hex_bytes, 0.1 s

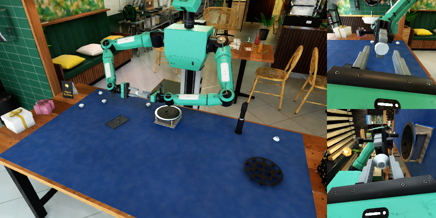R -195 726 1322, 92 0 -39, -7 98 -16, 36. L -155 723 1304, -92 0 40, 39 17 91, 52. Base. Camera 915, 0 55 84, 100 0 0

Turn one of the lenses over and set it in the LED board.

800800800800800800C3C7FF7FE8237FF80181785E800800800
